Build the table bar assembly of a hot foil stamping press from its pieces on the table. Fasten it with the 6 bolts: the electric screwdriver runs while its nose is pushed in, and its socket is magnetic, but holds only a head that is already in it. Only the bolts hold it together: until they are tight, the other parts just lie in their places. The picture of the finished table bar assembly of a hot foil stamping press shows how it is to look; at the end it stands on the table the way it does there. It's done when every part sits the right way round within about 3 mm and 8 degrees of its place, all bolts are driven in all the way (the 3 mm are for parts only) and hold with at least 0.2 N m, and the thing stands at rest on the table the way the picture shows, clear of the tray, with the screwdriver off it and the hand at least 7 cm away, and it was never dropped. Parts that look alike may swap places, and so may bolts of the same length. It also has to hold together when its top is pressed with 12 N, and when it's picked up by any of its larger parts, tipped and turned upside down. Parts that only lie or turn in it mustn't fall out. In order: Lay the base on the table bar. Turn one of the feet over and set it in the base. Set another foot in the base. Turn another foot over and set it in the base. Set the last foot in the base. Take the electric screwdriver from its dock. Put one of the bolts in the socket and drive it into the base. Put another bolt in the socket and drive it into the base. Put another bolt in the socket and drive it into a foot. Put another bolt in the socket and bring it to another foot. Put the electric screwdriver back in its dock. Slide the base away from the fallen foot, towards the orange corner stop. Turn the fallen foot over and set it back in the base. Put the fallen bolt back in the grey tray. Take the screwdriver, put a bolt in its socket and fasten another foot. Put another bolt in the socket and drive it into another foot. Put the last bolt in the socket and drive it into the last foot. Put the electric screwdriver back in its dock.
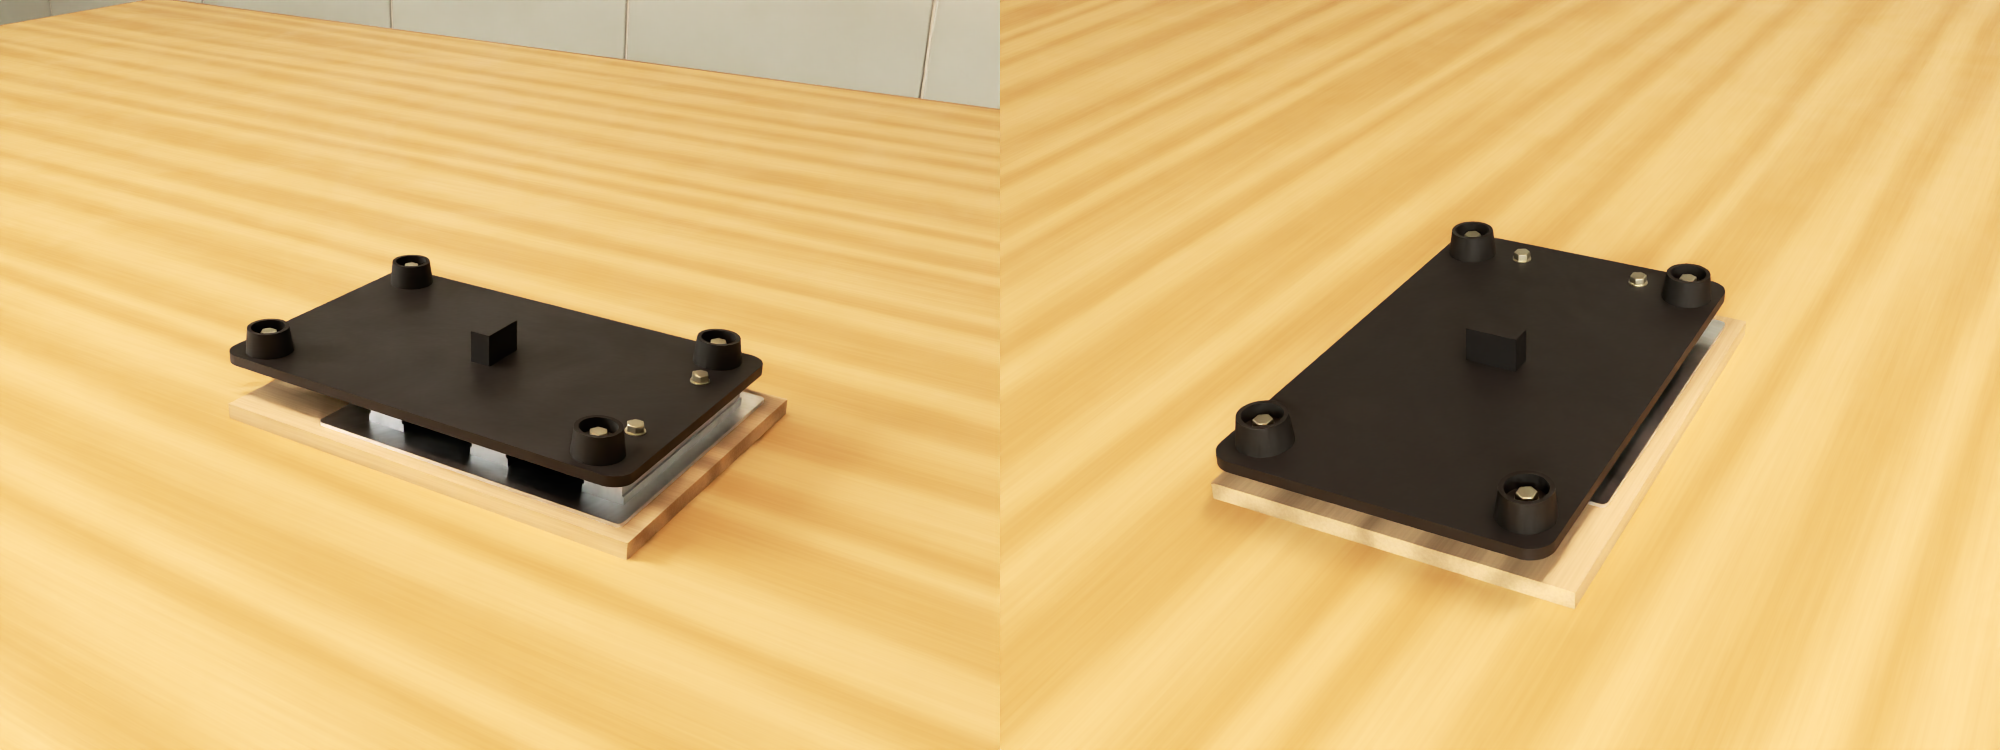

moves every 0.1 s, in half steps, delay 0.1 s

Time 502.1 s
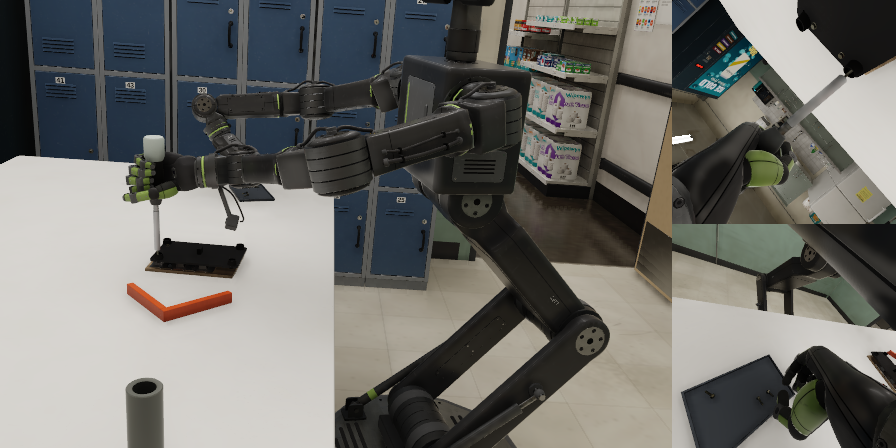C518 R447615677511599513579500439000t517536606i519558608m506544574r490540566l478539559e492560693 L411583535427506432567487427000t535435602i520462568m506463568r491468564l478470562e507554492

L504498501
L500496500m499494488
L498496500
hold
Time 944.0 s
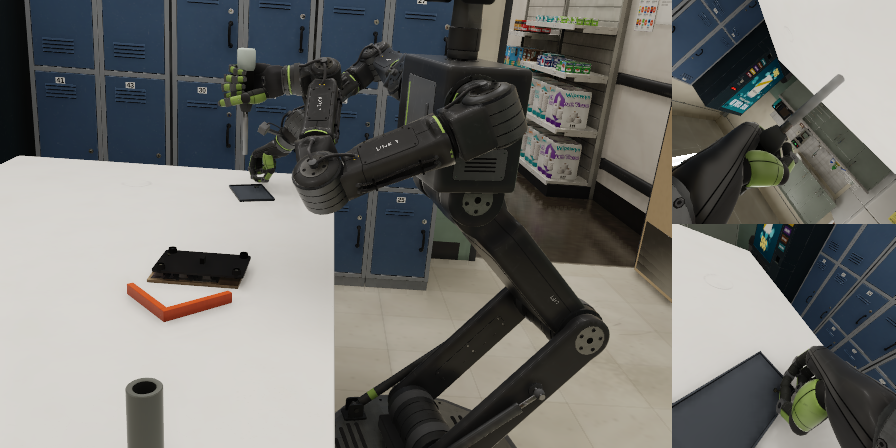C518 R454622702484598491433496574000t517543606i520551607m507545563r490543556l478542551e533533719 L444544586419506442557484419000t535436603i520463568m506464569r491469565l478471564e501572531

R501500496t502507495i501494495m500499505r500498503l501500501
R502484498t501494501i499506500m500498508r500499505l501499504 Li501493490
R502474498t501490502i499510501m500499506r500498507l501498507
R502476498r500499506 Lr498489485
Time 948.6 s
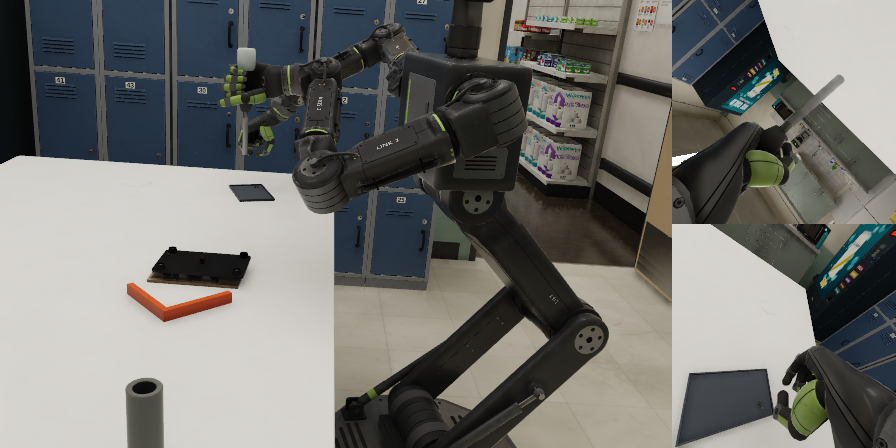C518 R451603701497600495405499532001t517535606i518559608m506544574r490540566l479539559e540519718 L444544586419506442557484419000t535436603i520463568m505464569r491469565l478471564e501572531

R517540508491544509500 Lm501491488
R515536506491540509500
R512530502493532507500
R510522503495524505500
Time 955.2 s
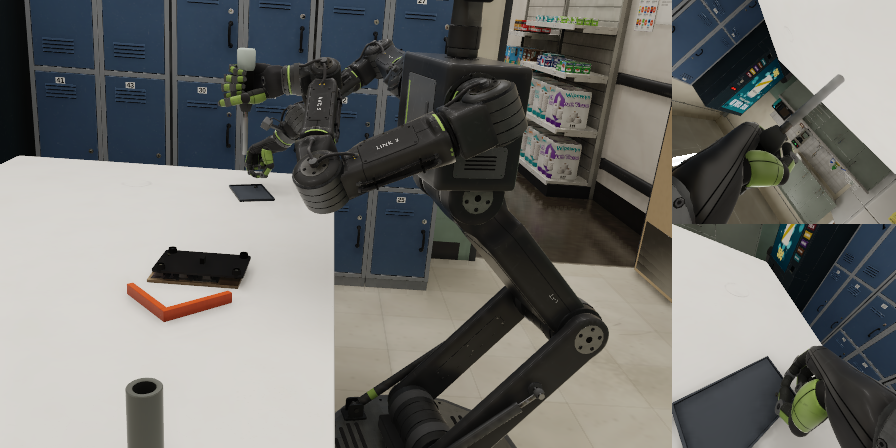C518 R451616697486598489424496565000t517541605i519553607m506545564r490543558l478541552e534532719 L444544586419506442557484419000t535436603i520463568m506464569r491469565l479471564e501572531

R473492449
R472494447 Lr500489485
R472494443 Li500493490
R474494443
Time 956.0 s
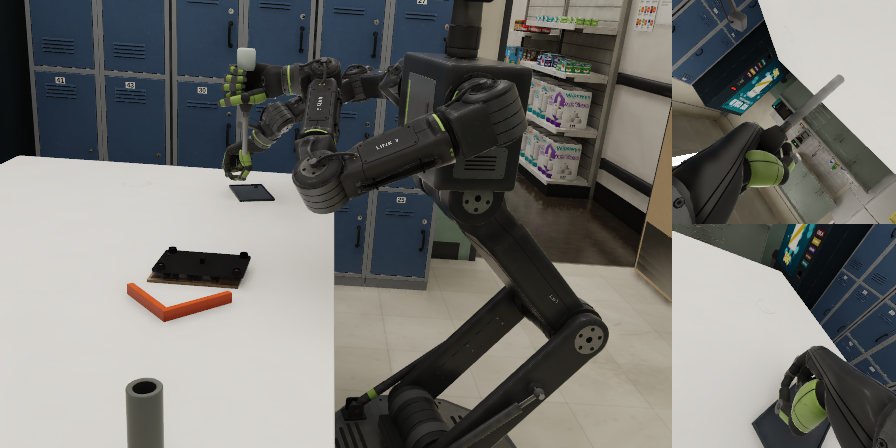C518 R439614675486598489424496565000t517541605i519553607m506545564r490543558l478541552e520550714 L444544586419506442557484419000t535436603i520463569m505464569r491469565l479471564e501572531

R499498490
Li501493490r499489486
hold
hold
hold
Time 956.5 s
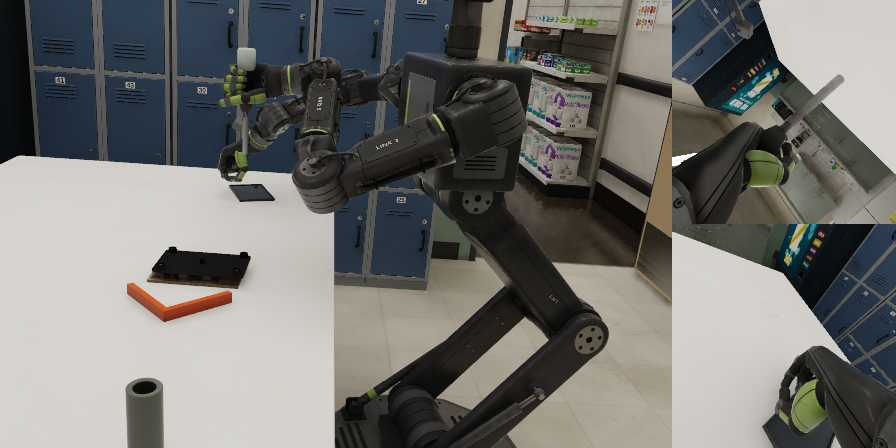C518 R438614673486598489424496565000t517541605i519553607m506545564r490543558l478541552e519551714 L444544586419506442556484419000t535436603i520463569m505464569r491469565l479471564e501572531

hold
Lm501491488
hold
hold
hold
Li501493490
hold
Lm500491488
Lr498489485
hold
hold
hold
hold
Lm499491488
Lr499489486
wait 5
Lm500491488
Lr500489485
hold
hold
Li502493490
Lm501491488
R507498505t501508496i501493496m500500501r500500501l501500501
R513500518t502515491i503487492 Li501493490
R519502532t503520486i504482487m500499500r499500500
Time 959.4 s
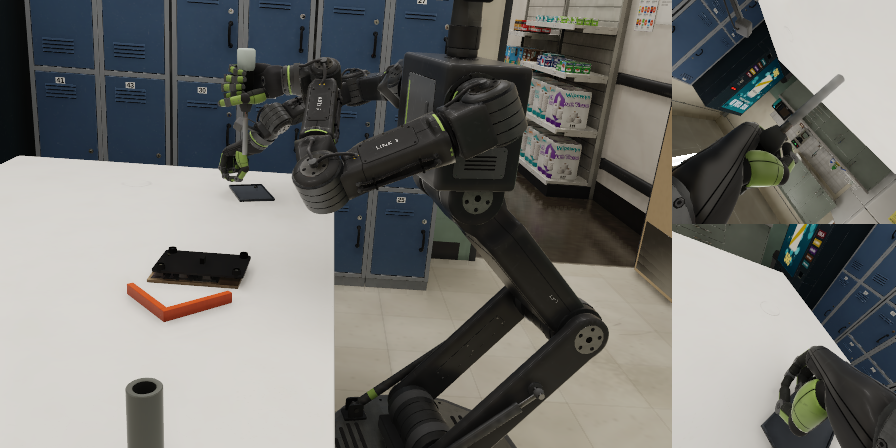C518 R439615674486598489424496565000t517542605i519552606m506545565r490542558l479541553e519551714 L444544586419506442557484419000t535436603i520463568m506464569r491469565l479471564e501572531

R524502543m500500499r499500498l500501499 Lr499489486
R530502552t504520485i505481486m500500498
R530500556i504481486m500501498r500501498l500501499 Lm500490489
R532502556l500500499
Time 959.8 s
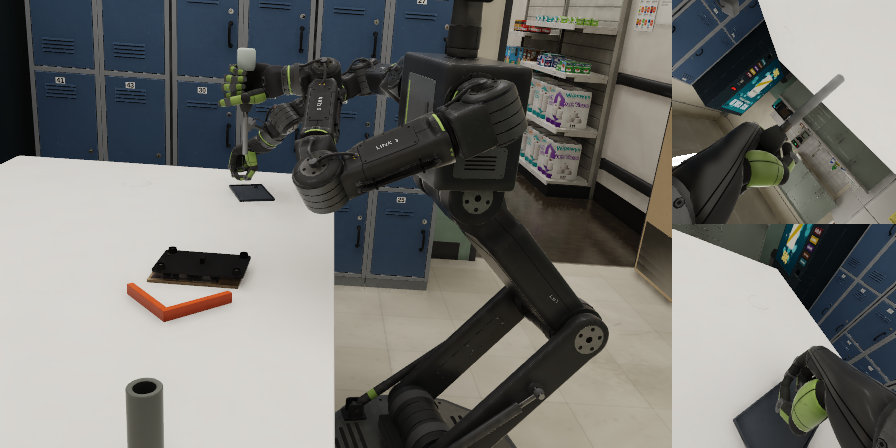C518 R445616686486598489424496565000t517542606i519552607m506545563r490543557l478542552e528541718 L444544586419506442556484419000t535436603i520463568m506464569r491469565l479471564e501572531

R532504554t504521485
R531504550 Lm499491488
R531506546t504521484
R523510537i504481485 Li500493490r498489486
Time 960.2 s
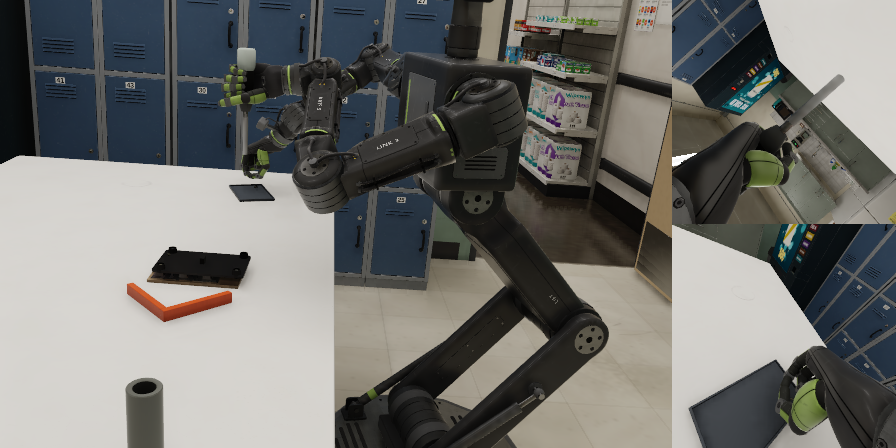C518 R451618697486598489424496565000t517542606i519552607m506545563r490543556l478542551e534531719 L444544586419506442557484419000t535436603i520463568m505464569r491469565l479471564e501572531

R514516526
R508520513 Ll499489483
R504522501
R504514497t504519486i504483487m500500501 Lm500491488
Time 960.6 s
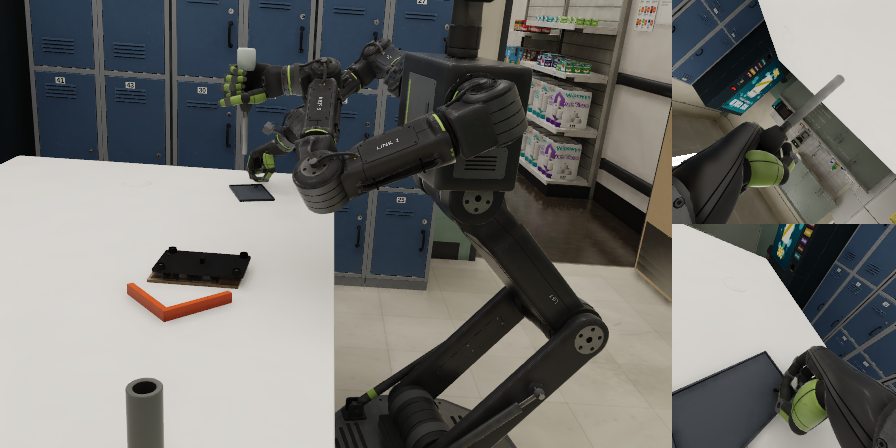C518 R453622701486598489424496565000t517542606i519552607m506545563r490543556l478542551e534531719 L444544586419506442557484419000t535436603i520463569m505464569r490469565l478471564e501572531

R504500497t502508493i502493494m500499505r500500503l501498502 Li501493490
R502484498t500495500i499505499m500500506r500496506l500499504
R500472500t500490502i499509501m500499505r500496507l500498505 Lr499489485
R500476502t500491502m500500503r500499506
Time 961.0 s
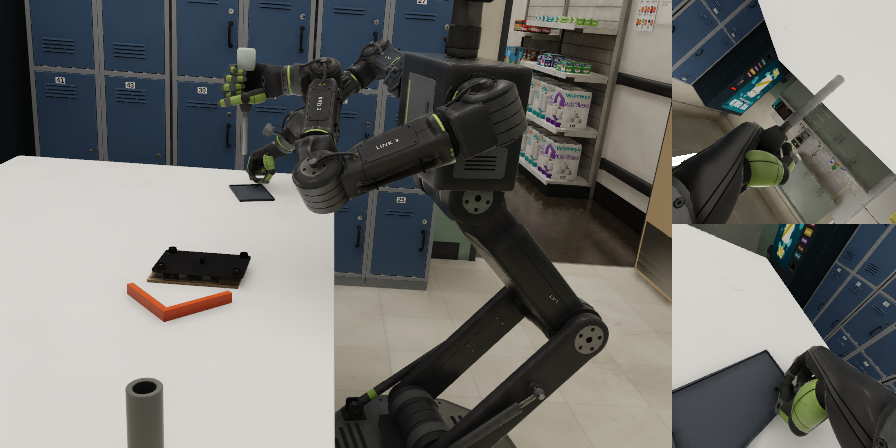C518 R453621701486598489424496565000t518540605i519554606m506545568r490540561l478540554e534531719 L444544586419506442557484419000t535436603i520463569m505464569r490469565l478471564e501572531

Rt500495500m500500502l500500502
R502494498m500500502r500500502l501500502
Rm500500502 Lr500489486
Rm500500502r500500501l500500502 Lm501491488
Rm500500502l500500502
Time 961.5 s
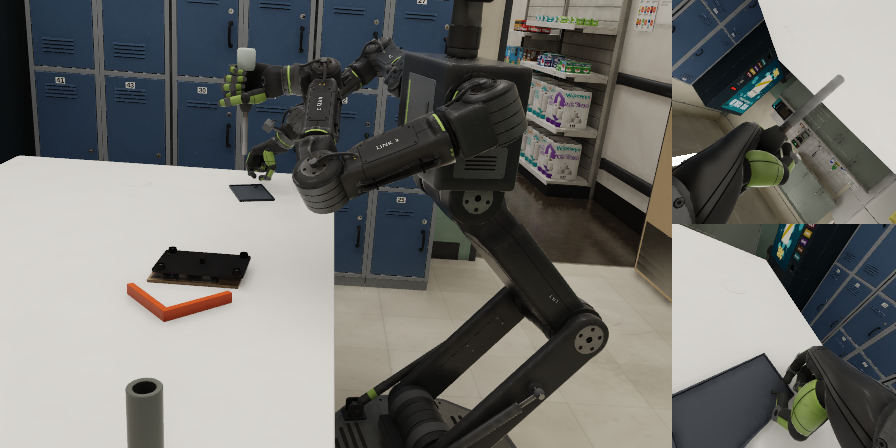C518 R453619701486598489424496565004t518533606i518561608m506544572r490540566l478539559e535529719 L444544586419506442557484419000t535436603i520463569m506464569r491469565l478471564e501572531

Rm500500502
R500488498502492500500
R495478497504482497500t500501500i500499500m500500501
R493466497507474495500t500502499i500498499r500500499l500500499
R491456495507468493500t501504499i501495498m500500498r500500497l500500498
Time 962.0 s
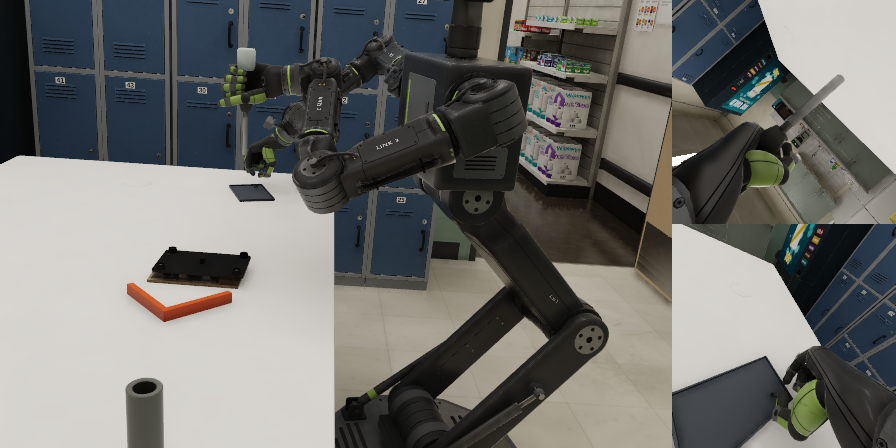C518 R452615701489599491417496555003t518534606i518560608m507544574r490540566l478539559e536527719 L444544586419506442557484419000t535436603i520463568m506464569r491469565l478471564e501572531

R491446493509464491500t501507497i501493496m500500497l501500497 Lm500491487
R491440491511460492500t501509496i502492496m500500497r500500497e514474498 Lr499489485
R493444491509460495500t500506497i501495498m500500497r500500497l501501497 Li502493490l500488484
R493454495509466495500t499495503i499505504m500499503r500500502l500500502
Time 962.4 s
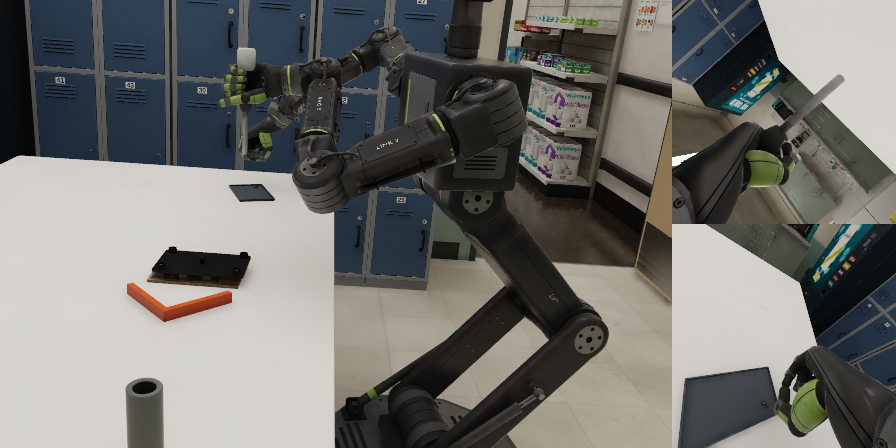C518 R450605700496600495405498532000t519541603i520553604m507544571r490540563l479539557e538522719 L444544586419506442557484419000t535436603i520463568m506464569r491469565l478471564e501572531

R493464497507474495500m500500504r500501503l500500504
R495472497506480497500m500500502 Li501493490m499491488
R499482496504488499500m500500501r500500502
hold
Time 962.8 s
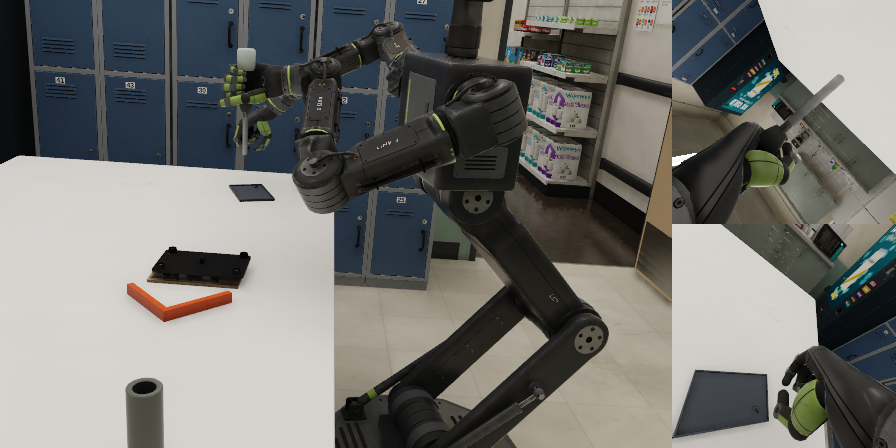C518 R449598700500600500401500515000t518536606i519558608m507544573r490541565l479539560e539518718 L444544586419506442557484419000t535436603i520463568m505464569r491469565l479471564e501572531

hold
Lr498489486l499489484
hold
Lm500491488
hold
hold
Li500493490
hold
hold
Lr499489485l499489484
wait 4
Li501493490r500489486
hold
hold
hold
R504504501498506500500
R508512503496514503500 Lm501491488
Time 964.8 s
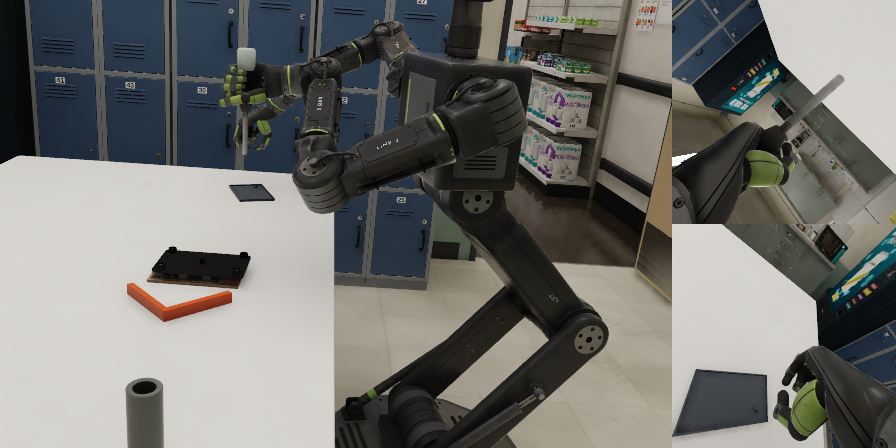C518 R449598699500600500401500514000t517535606i519558608m507543574r490540566l479539560e539518718 L444544586419506442557484419000t535436603i520463568m505464569r491469565l478471564e501572531

R511522505495522505500
R513532504491530505500
R515538506489536506500 Lm500491488
R517542506489540508500 Lr499489486
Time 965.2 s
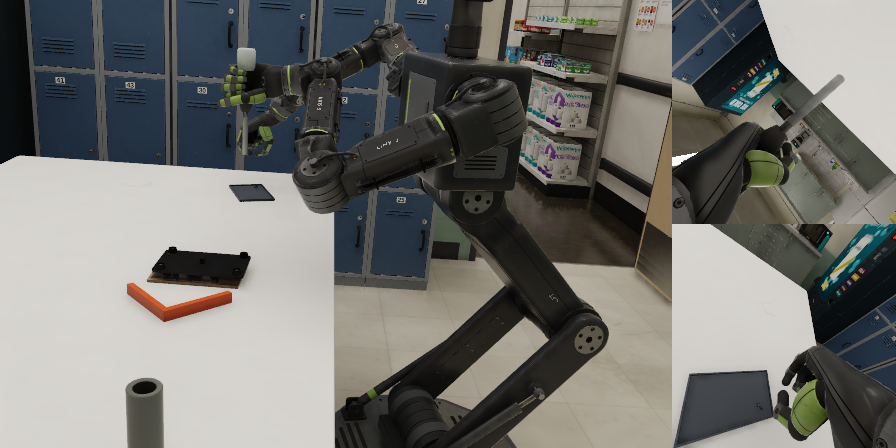C518 R450603701497600495405498530000t517535606i519558608m507543574r490540566l479539560e539520719 L444544586419506442557484419000t535436603i520463568m506464569r491469565l479471564e501572531

R515540504491538509500
R513534504493532507500
R513524504495526507500
R512518502497520505500 Li502493489
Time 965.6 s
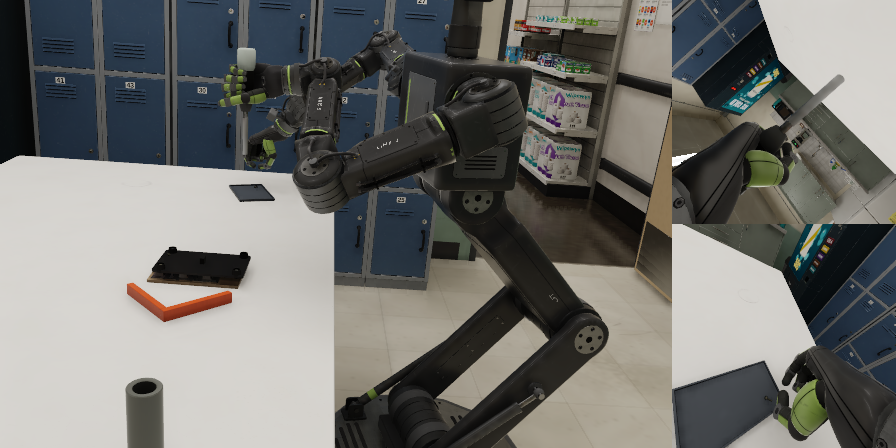C518 R453612702489599490416497555000t517535606i519558608m507543574r490540566l479539560e538525719 L444544586419506442556484419000t535436603i520463568m506464569r491469565l479471564e501572531

R510510501496512503500
hold
hold
Li501493490r498489486
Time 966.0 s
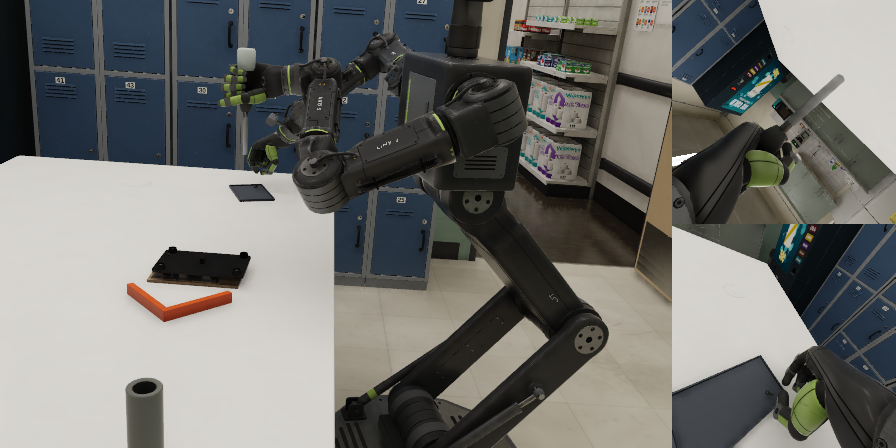C518 R454615702486598489422496563000t517535606i519558608m507543574r490540566l479539560e538526720 L444544586419506442557484419000t535436603i520463568m505464569r491469565l478471564e501572531

Lm499491488
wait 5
Li500493490r499489486
Ll499488484
R502500498 Lm500491488
R497514496
R495528493
R495530495502502500500 Li501493490r500489486
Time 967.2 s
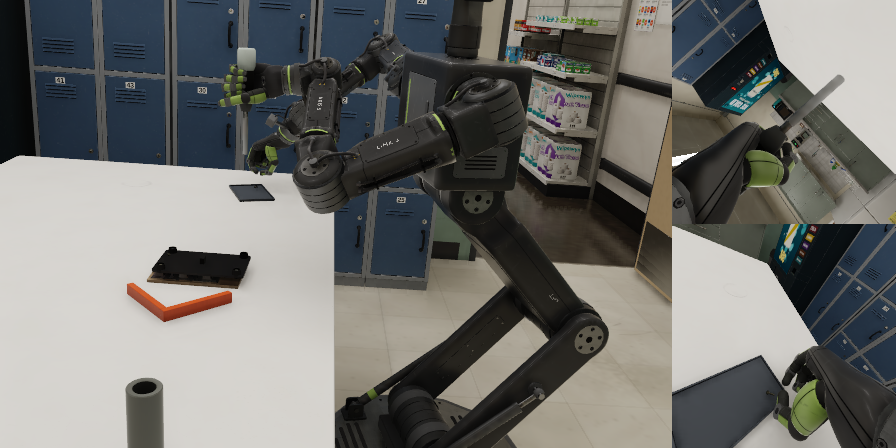C518 R454617702486598489422496563000t517535606i519558608m507543574r490540566l479539560e537527720 L444544586419506442557484419000t535436603i520463568m505464569r491469565l478471564e501572531

R495526497
R499522496
R504516497
R504508497 Lm501491488
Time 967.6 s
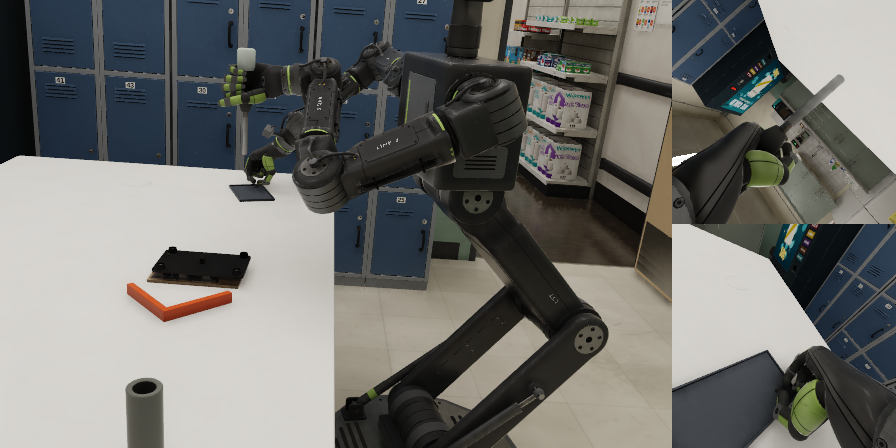C518 R453623702486598490423496563000t517535606i519558608m507543574r490540566l479539560e534532719 L444544586419506442556484419000t535436603i520463568m505464569r491469565l479471564e501572531

hold
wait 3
R502498500 Lr499489486
Lm500491489
R502500498 Li501493490
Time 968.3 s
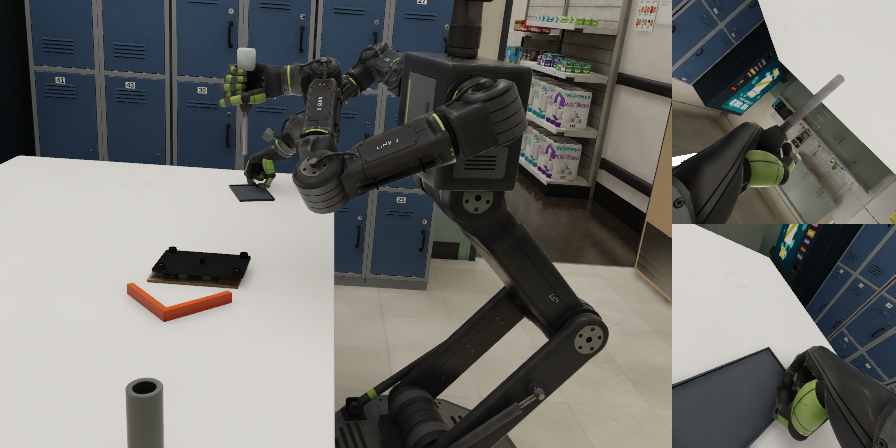C518 R453625702486598490423496563000t517535606i519558608m507543574r490540566l479539560e533533719 L444544586419506442557484419000t535436603i520463568m506464569r491469565l479471564e501572531

R502500498
R502500500
Rt500501500i500499500 Lm499491488
Rt500502499i500498499l500500499 Lr498489486
Rt500504498i500496498m500500497r500500497l500500497
hold
Rm500500497r500500497l500500497
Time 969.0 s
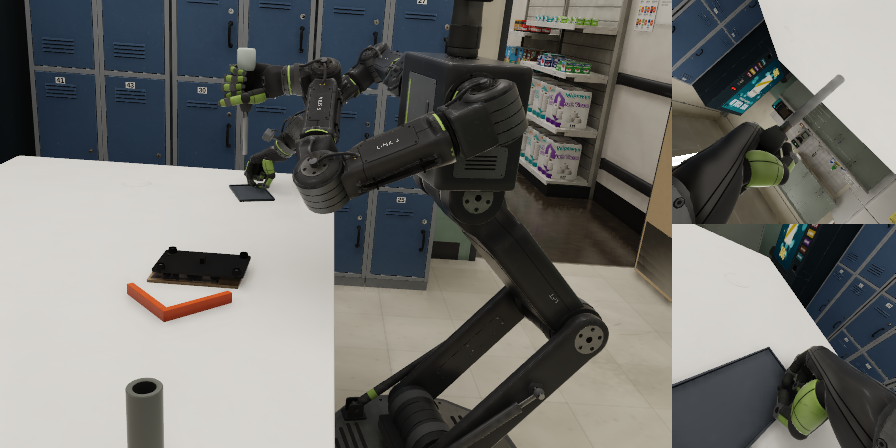C518 R453625702486598490423496563000t518538605i519556607m507543572r490540564l479540558e533533719 L444544586419506442557484419000t535436603i520463568m505464569r491469565l479471564e501572531

R502500498t500501500m500500497r500500497
Rt500501500m500500497r500500497l501501498
Rt500501500i500499500m500500497r500500497l501501498 Lm500491488
Rt500502500m500500497r500501498l500501498 Lr499489486
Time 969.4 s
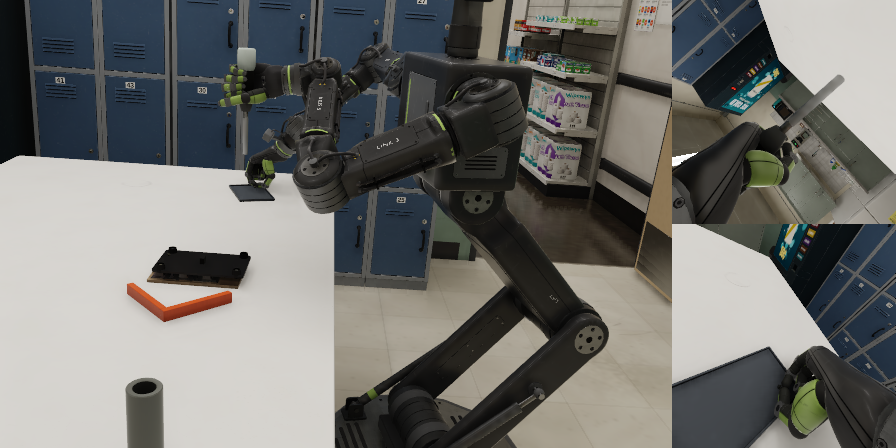C518 R453625701486598490423496563000t518539605i519554606m507543569r490540561l479540555e533534719 L444544586419506442557484419000t535436603i520463568m505464569r491469565l479471564e501572531

Rm500501498r500501498
Ri500499500l500500499
Rr500501499
hold
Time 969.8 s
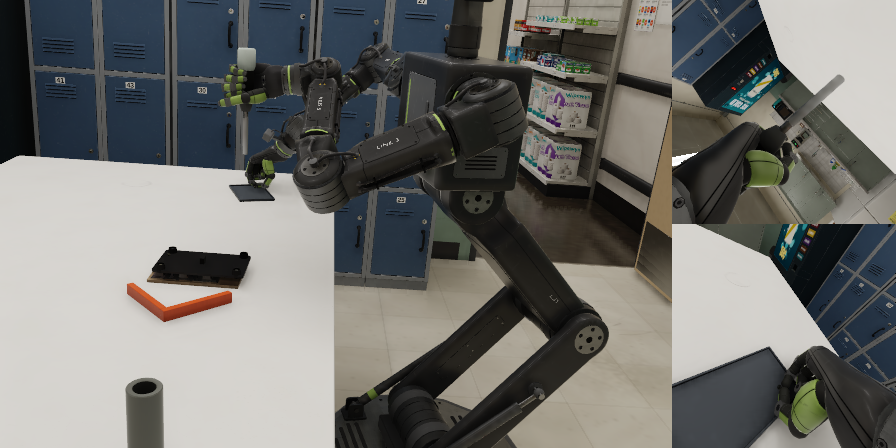C518 R453625701486598490423496563000t518539605i519554606m507544566r490541559l479541553e533534719 L444544586419506442557484419000t535436603i520463568m505464569r491469565l479471564e501572531

Rt500502499 Lr500489486
hold
Lm501491488
hold
R502498498t500503499i500498500m500500499
R502492498
R502482498r499501499l500501499 Lm500491488
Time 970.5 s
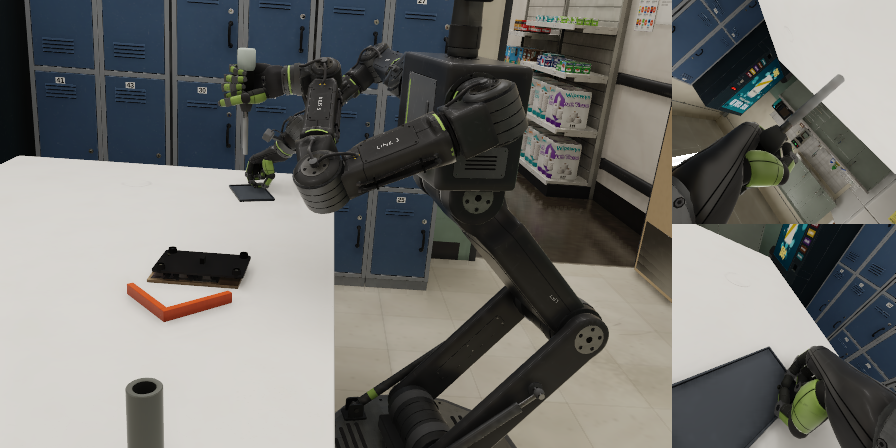C518 R453625701486599490423496563000t518539605i519554606m507544566r490542558l479541553e533534719 L444544586419506442557484419000t535436603i520463568m506464569r491469565l479471564e501572531

R502472500
R499466496t500502499i500498499e504478499 Lr499489485
R494466485
R504508501e500510500
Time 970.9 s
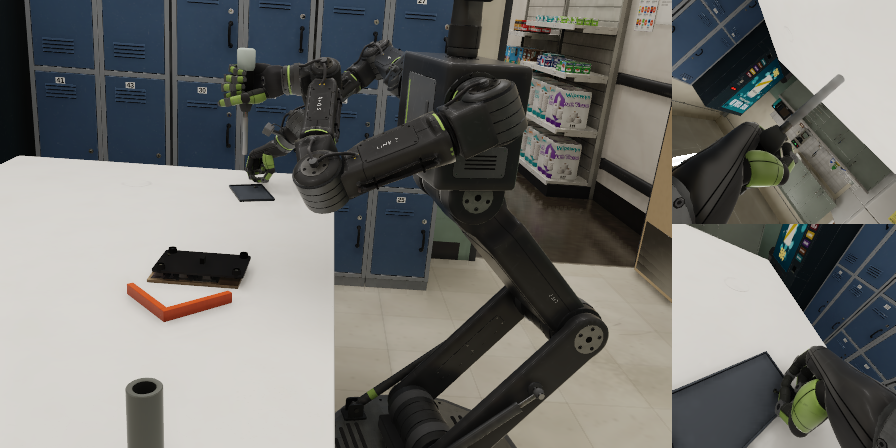C518 R452620701486599490423496563000t517541605i519553607m507544565r490543557l478542552e534530719 L444544586419506442557484419000t535436603i520463568m506464569r491469565l479471564e501572531

Rt501502499
hold
Lm499491488
Lr498489486
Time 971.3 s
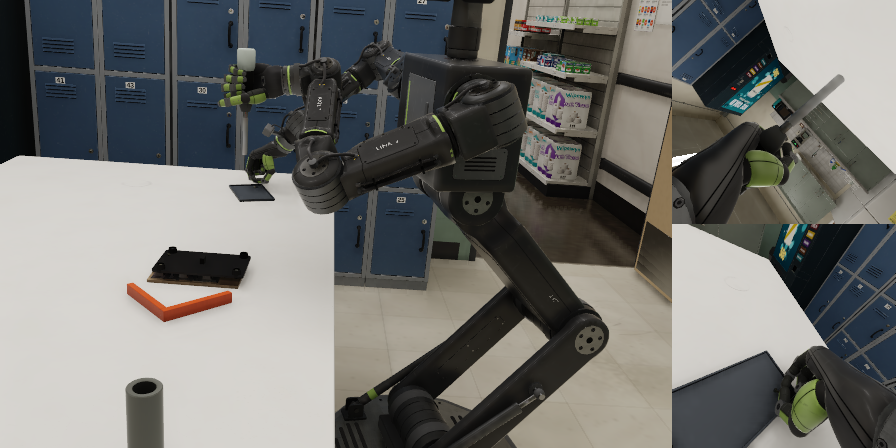C518 R453622702486598490423496563000t518541605i519553607m507544565r489543557l478542552e535531719 L444544587419506442557484419000t535436603i520463568m506464569r491469565l479471564e501572531

hold
R497482490
R491462479498500500500
R485462464 Lm500491488
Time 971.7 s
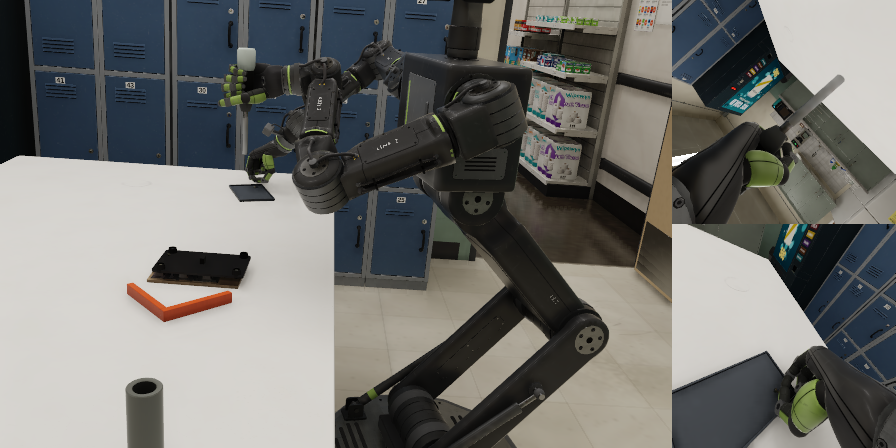C518 R452619700486598489423496563000t518541605i519553607m507544565r489543557l478542552e535531719 L444544586419506442557484419000t535436603i520463568m505464569r491469565l479471564e501572531

R481478452
R476490447 Lr499489486
R470494446
R470494444
